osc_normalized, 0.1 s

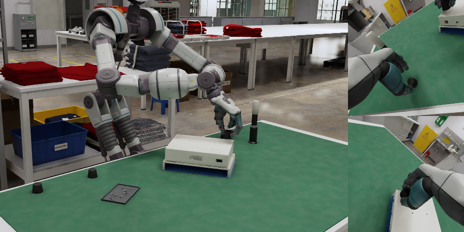R 866 -304 145, 0 1 -100, 100 0 0, 29, tips 21 33 153, 34 81 154, 9 83 154. L 703 4 87, -3 -3 -100, -100 6 3, 56, tips 21 -20 153, 33 -96 154, 9 -96 154. Base. Camera 1620 -2029 715, -50 83 -26, 85 52 3

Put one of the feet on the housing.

[0.000, 0.000, 0.000, 0.000, 0.000, 0.000, 0.76, 0.000, 0.000, 0.000, 0.000, 0.000, 0.000, 0.000, 0.000, 0.000, 0.001, 0.001, -0.003, -0.002, -0.016, 0.031, 0.06, 0.000, 0.000, 0.000, 0.000, 0.000, 0.000, 0.000, 0.000, 0.000, 0.000, 0.000, 0.000]
